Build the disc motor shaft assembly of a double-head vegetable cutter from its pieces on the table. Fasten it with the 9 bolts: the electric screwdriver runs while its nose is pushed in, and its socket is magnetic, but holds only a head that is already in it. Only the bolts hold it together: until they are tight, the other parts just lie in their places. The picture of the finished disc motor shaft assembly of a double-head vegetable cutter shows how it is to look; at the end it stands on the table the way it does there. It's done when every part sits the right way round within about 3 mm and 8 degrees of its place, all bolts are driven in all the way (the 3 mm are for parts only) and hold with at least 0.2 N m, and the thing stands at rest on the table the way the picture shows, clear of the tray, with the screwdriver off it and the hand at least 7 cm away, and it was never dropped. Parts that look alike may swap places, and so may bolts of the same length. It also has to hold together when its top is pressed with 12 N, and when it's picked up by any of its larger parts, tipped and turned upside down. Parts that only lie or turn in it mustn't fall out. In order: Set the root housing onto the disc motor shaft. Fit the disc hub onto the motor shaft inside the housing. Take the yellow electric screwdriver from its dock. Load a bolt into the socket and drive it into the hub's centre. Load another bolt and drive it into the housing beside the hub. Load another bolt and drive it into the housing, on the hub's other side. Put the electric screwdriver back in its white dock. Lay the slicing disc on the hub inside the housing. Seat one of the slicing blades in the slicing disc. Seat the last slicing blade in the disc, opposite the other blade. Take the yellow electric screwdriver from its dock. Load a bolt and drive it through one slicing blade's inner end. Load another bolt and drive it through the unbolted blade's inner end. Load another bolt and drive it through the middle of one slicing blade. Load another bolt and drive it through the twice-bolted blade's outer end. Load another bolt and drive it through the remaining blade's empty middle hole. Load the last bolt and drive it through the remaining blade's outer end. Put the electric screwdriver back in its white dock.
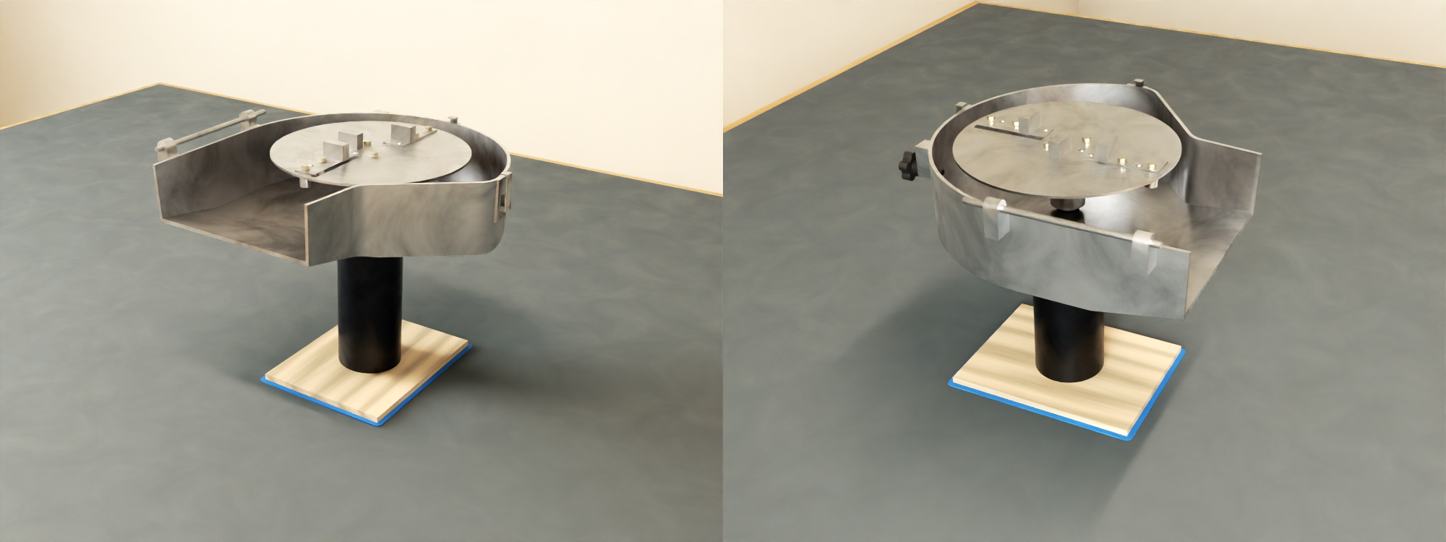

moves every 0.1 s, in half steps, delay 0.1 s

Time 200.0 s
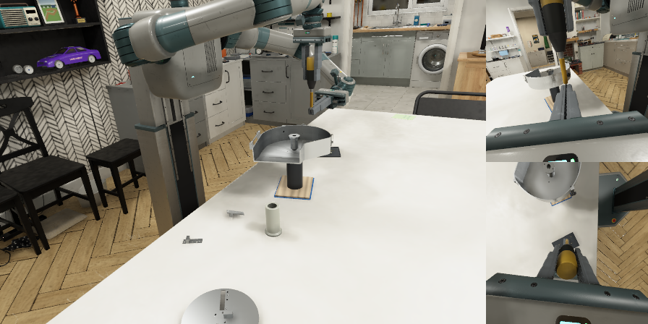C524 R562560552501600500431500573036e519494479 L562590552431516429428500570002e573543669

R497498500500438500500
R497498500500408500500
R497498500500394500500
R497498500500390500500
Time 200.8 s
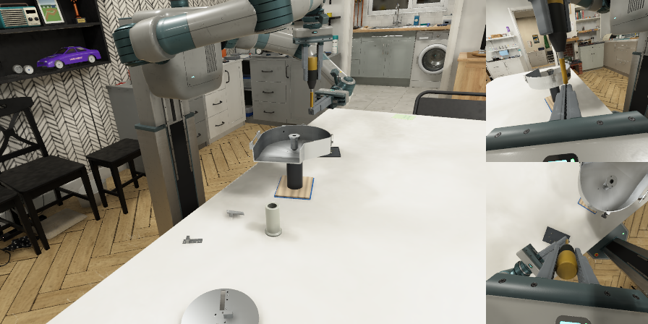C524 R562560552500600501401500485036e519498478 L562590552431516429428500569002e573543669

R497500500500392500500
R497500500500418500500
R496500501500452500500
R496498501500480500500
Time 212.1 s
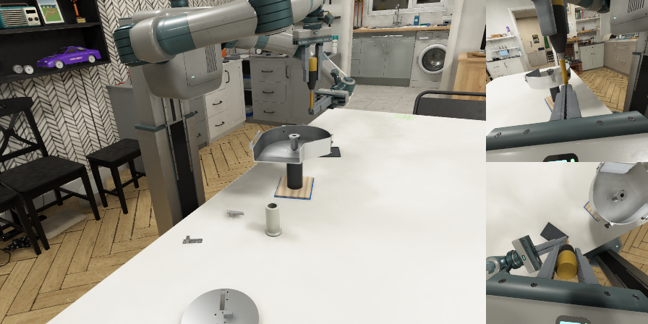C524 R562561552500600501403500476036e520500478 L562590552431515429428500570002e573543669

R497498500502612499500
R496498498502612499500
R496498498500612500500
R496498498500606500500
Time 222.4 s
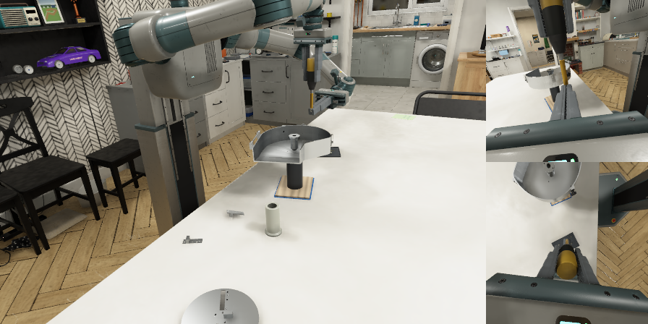C524 R562561552500600501431500573036e519495478 L562590552431516429428500569001e573543669

R496490498
R497490500
hold
hold
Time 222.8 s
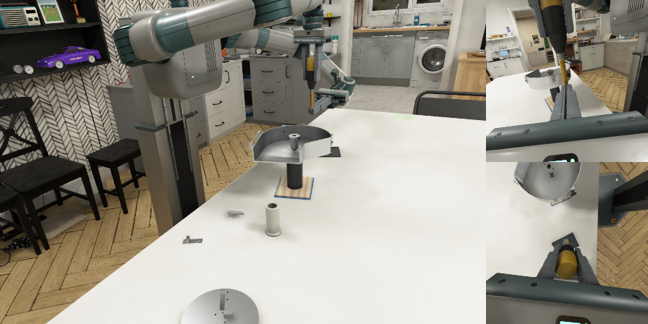C524 R562560552500600501431500572036e519495478 L562589552431515429428500570001e573543669

hold
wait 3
R500500503
R498502504
R495502504
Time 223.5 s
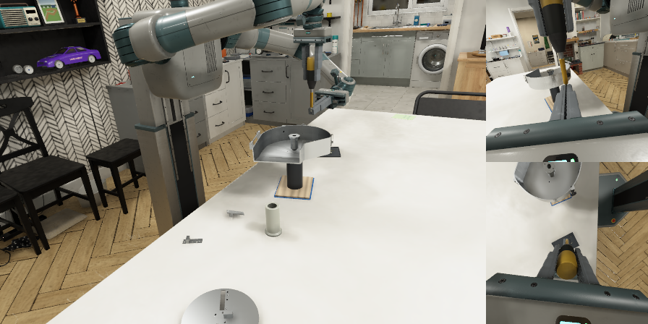C524 R562560552500600501431500572036e519495478 L562590552431515429428500569002e573543669

R490498500
R491498494
R494498492
R500498493
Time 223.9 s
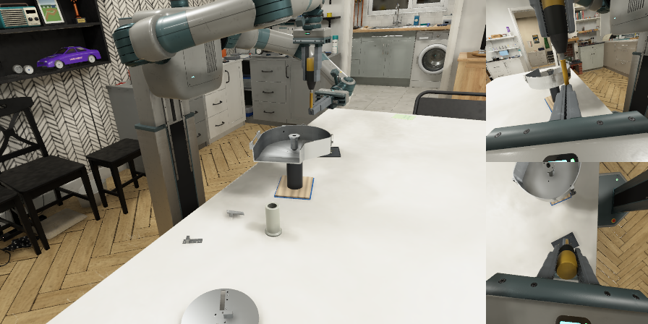C524 R562561553500600501431500572036e519495478 L562590552431515429428500569002e573543669

R503498498
R502498503
R500498507
R494498505
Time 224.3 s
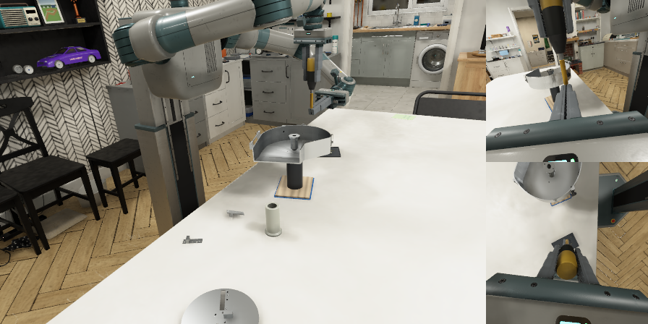C524 R562561552499600501431499572036e519496478 L562590552431516429428500569002e573543669

R491498502
R492498496
R495498494
R498498494
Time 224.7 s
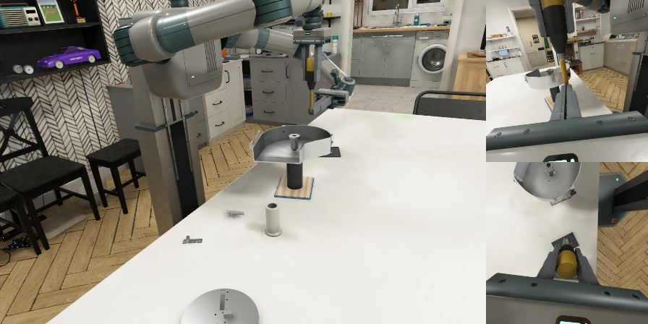C524 R562561553501600501431500572036e519495478 L562590552431516429428500570002e573543669

R500498497
R501498502
R498498504499490498500
R497498502499458498500
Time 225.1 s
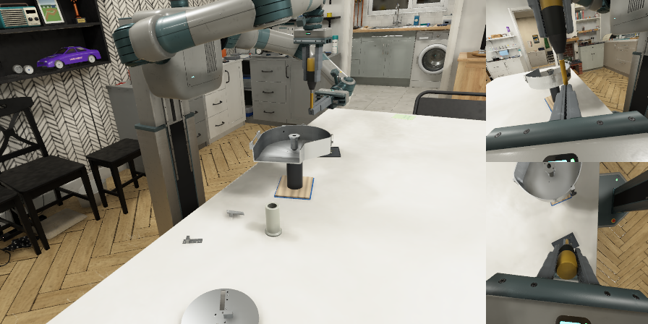C524 R562561552500600501431499572036e519496478 L562590552431515429428500569002e573543669

R496498501500426497500
R494498499502402499500
R496498498500392500500
R496500498500390500500
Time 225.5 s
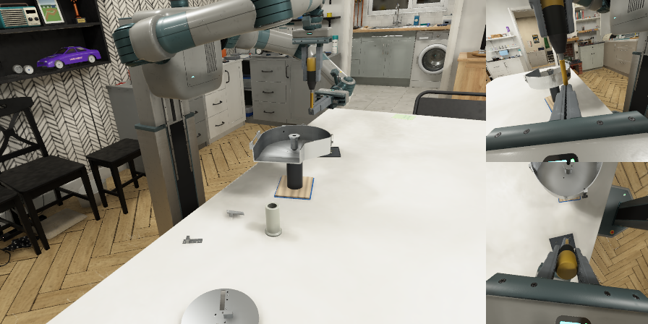C524 R562561552501600501412500547036e519497478 L562590552431516429428500569002e573543669

R497500500500390500500
R497500500500390500500
R498500501500388500500
R497500500500388500500
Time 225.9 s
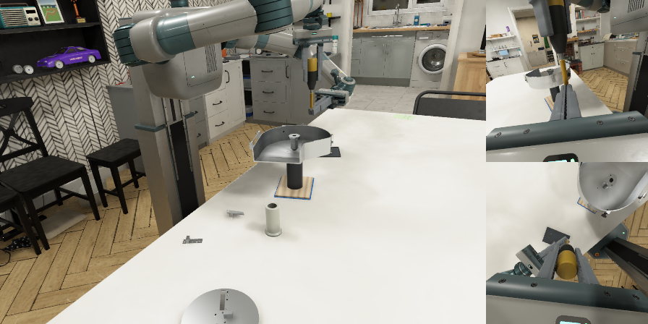C524 R562561552500600501401500486036e520499478 L562590552431516429428500569002e573543669

R497500500500398500500
R496500501502430499500
hold
hold
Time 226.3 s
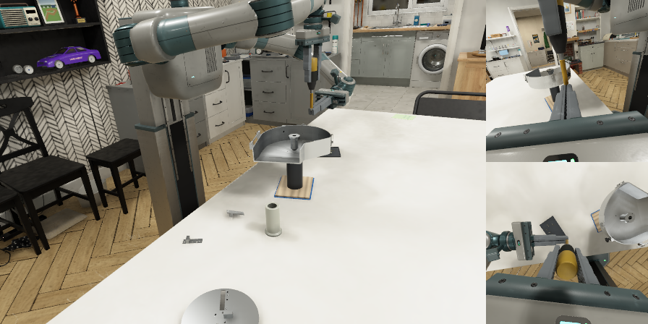C524 R562561552499600501424500435036e520501479 L562590552431516429428500569002e573543669

hold
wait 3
R497498500
R497494500
R497492500
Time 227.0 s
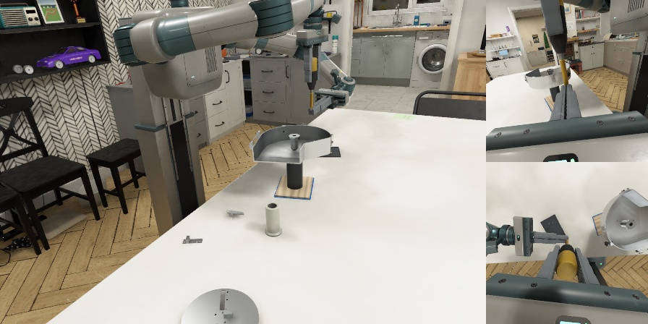C524 R562561552500600501428501431036e520501478 L562590552431516429428500569002e573543669

R496492501
hold
hold
hold
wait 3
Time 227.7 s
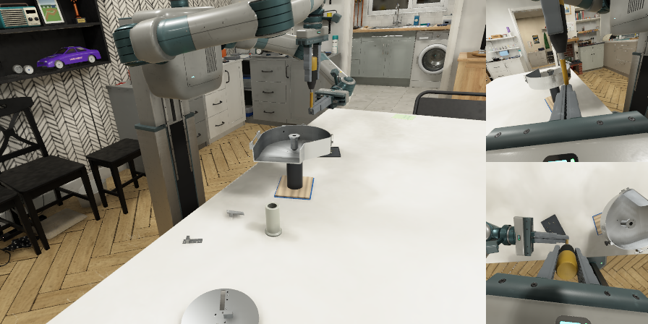C524 R562560553500600502428501431036e520501478 L562590552431515429428500569002e573543669

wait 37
R496492498
R496488498
R498484497500510500500
R498484497500526500500
R498488497500546500500
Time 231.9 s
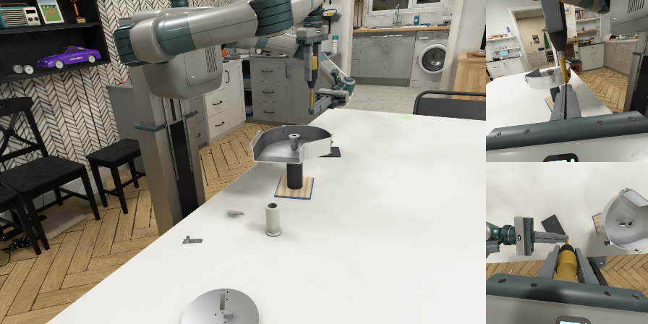C524 R562559552500600502427501432036e520501478 L562590552431515429428500569002e573543669

R496490495500558500500
R496492495500564500500
R498492494500564500500
R498492494500564500500
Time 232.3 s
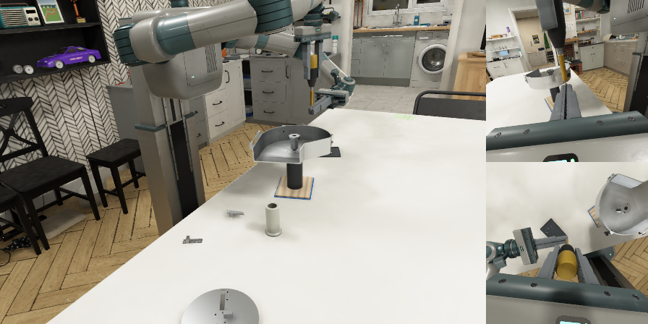C524 R562558552500600502411500455036e519499478 L562590552431515429428500569002e573543669

R498494494500566500500
R495494494500566500500
R495494494500566500500
R495492494499566498500
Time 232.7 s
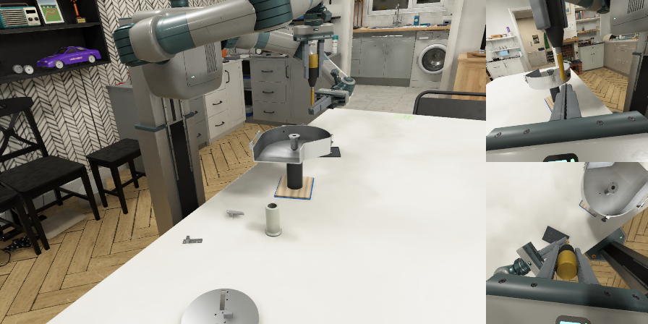C524 R563558551500600502401500486036e519497477 L562590552431515429428500569002e573543669

R498492494499566498500
R498492494499566498500
R498492494500566500500
R498494494500566500500
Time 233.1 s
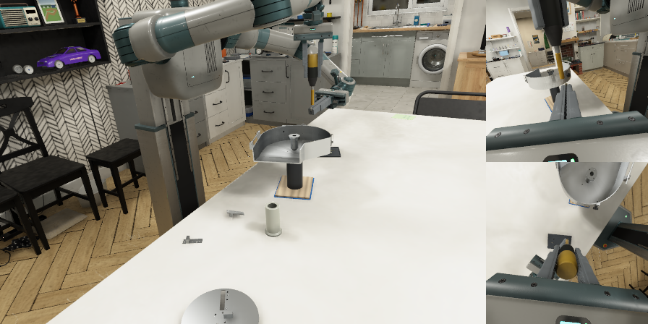C524 R562557550501600501404500528036e518495477 L562590552431515429428500569002e573543669

R496494495500566500500
R496494495502560499500
R495492496502550499500
R495494496500534500500
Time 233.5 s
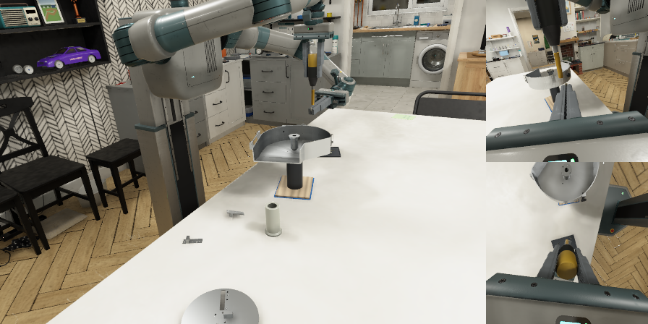C524 R563557549500600501420500561036e518493476 L562590552431515429428500569002e573543669

R496494498500520500500
hold
hold
hold
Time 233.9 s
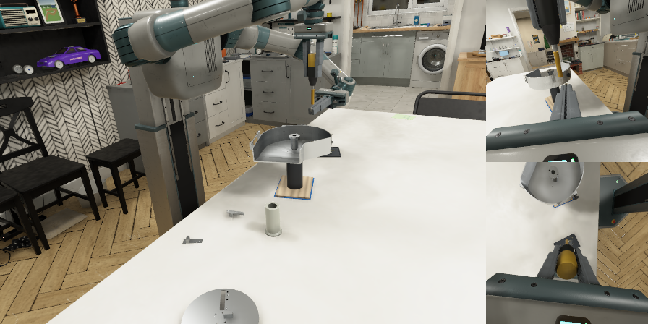C524 R562556549501600501431500572036e517492476 L562590552431515429428500569002e573543669

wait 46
R497500502
R493506508
R493510513
R492512516
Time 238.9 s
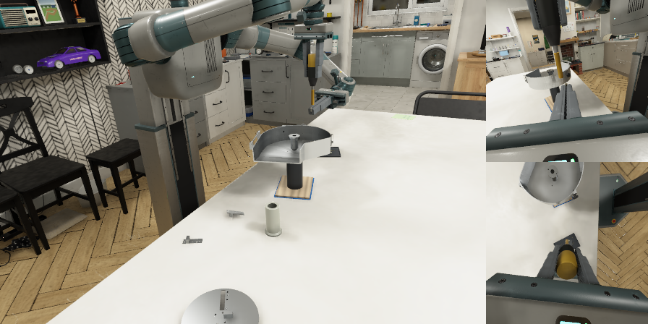C524 R562557549501600501431500572036e518493476 L562590552431515429428500569002e573543669

R494510515
R494508509
R496506505
R498504501
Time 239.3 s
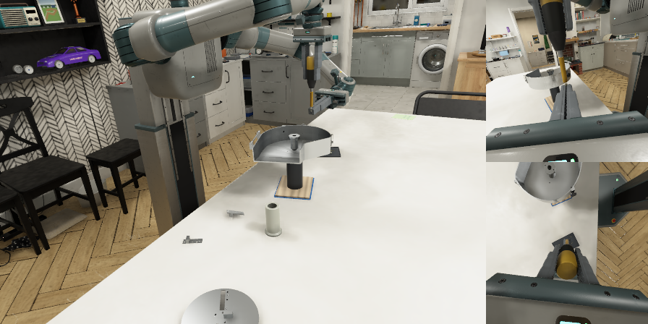C524 R562559552501600501431500572036e518494478 L562590552431515429428500569002e573543669

hold
R496498501
R493496500
R492496499
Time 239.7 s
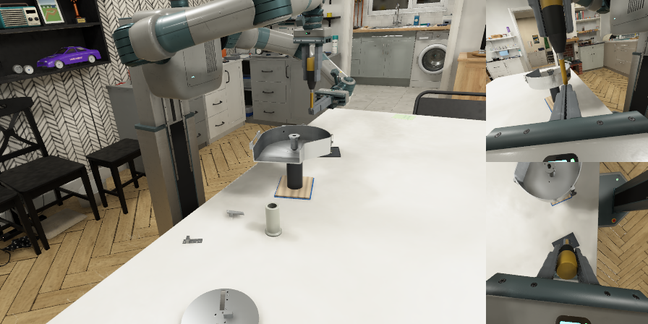C524 R562560552501600501431500572036e519494478 L562590552431515429428500569002e573543669

hold
R496498495
R500498497
hold
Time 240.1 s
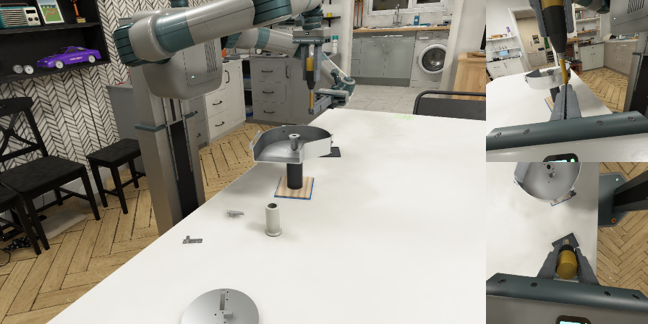C524 R562560552501600501431500572036e518494478 L562590552431515429428500569002e573543669

R498496501
R495496504
R494496502
R493496500
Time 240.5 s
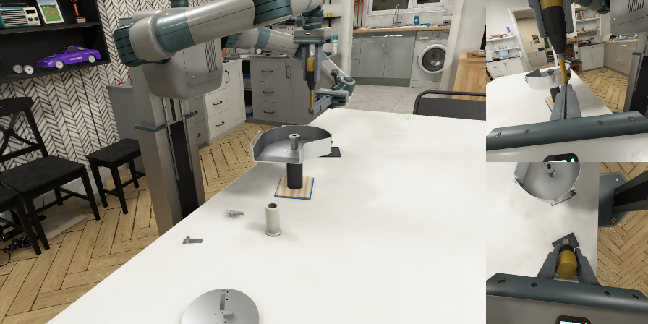C524 R562561552501600501431500572036e519495478 L562590552431515429428500569002e573543669

R495496496
hold
R498496497500482500500
R499496498500448500500
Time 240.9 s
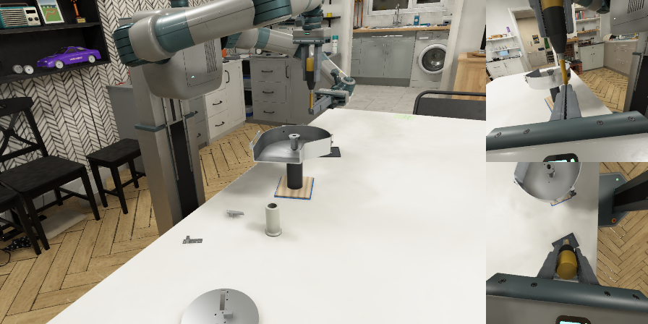C524 R562561552501600501431500572036e518495478 L562590552431515429428500569002e573543669

R498496501500416500500
R498496501500398500500
R498498501500392500500
R497498500500390500500
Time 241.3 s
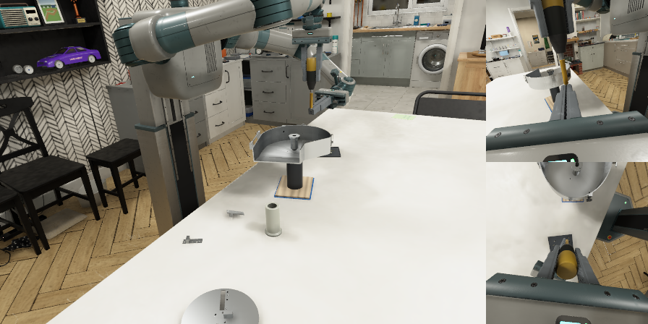C524 R562560552500600501407500535036e519496478 L562590552431515429428500569002e573543669

R497498500500388500500
R496496501502388499500
R496498501502390499500
R497498500500390500500
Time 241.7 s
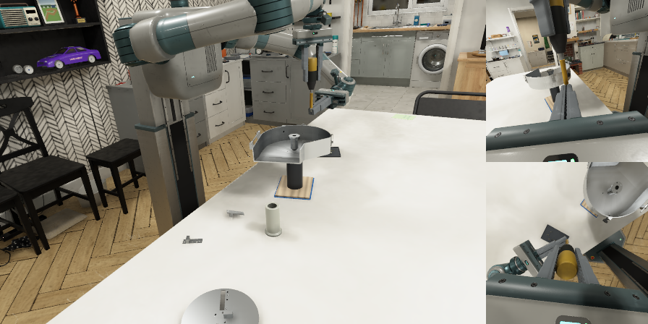C524 R562561552500600502404500474036e519499478 L562590552431515429428500569002e573543669

R497498500500408500500
R497498500500440500500
hold
hold
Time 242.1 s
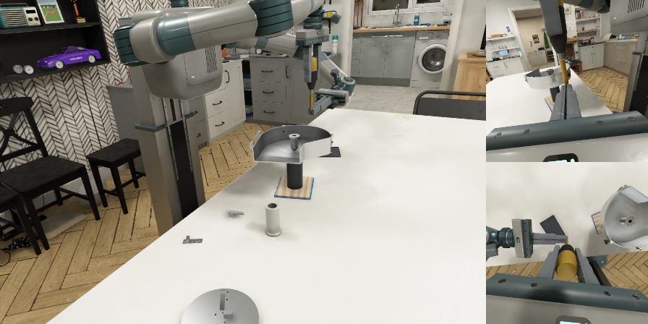C524 R562561552499600501426500433036e520501478 L562590552431515429428500569002e573543669

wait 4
R497496500
R499496498
R500494500
R498496501
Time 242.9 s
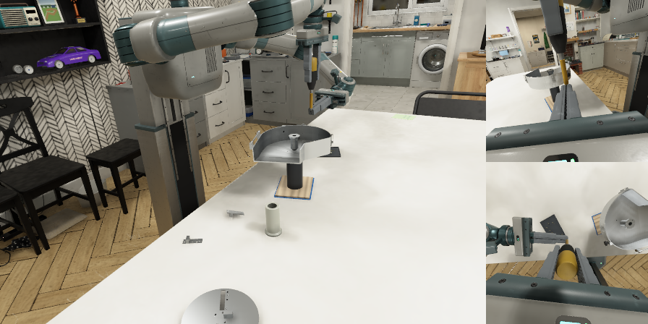C524 R562561552499600502427500431036e520501478 L562590552431515429428500569002e573543669

R494496502
R491498502
R492498499
R495498496
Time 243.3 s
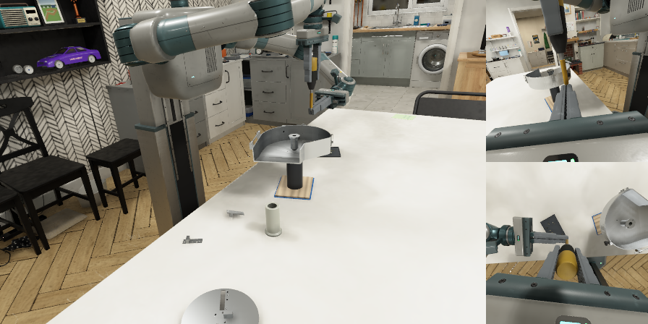C524 R562560552499600501427501431036e520501478 L562590552431515429428500570002e573543669

R499498496
hold
R500498500
hold
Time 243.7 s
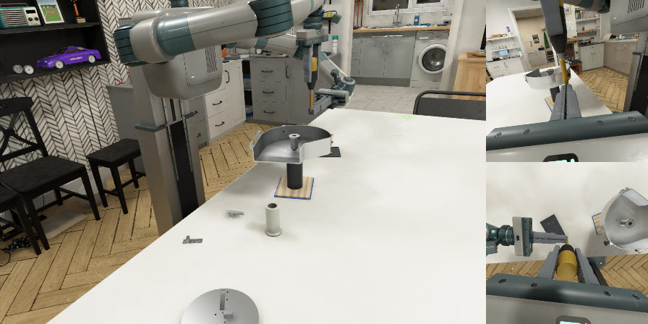C524 R562561552499600502427501431036e520501478 L562590552431515429428500569002e573543669

hold
R494496499
R494496499499524498500
R494498499500560500500
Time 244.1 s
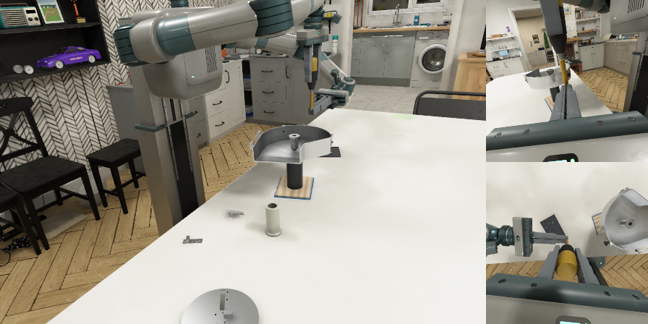C524 R562561552499600501427500431036e520501478 L562590552431515429428500569002e573543669

R496498498500590500500
R496498498500606500500
R496498498500610500500
R496498498500610500500
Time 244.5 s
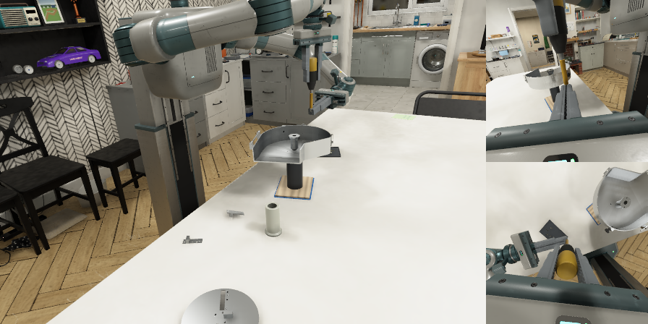C524 R562561552500600501406500465036e519500478 L562590552431515429428500570002e573543669

R496498498500610500500
R496498498500610500500
R496498501499612498500
R496500501499610498500
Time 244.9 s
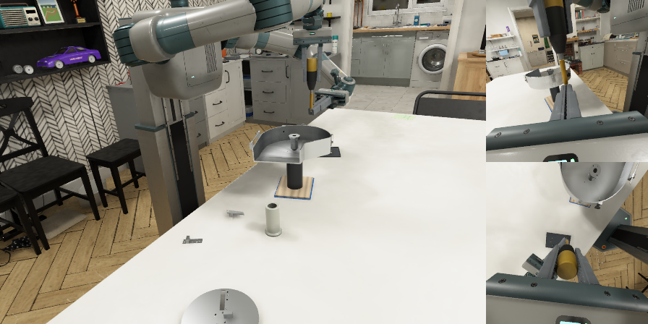C524 R562561552500600501404500526036e519497478 L562590552431516429428500570002e573543669

R496500501499586498500
R497498500502552499500
hold
hold
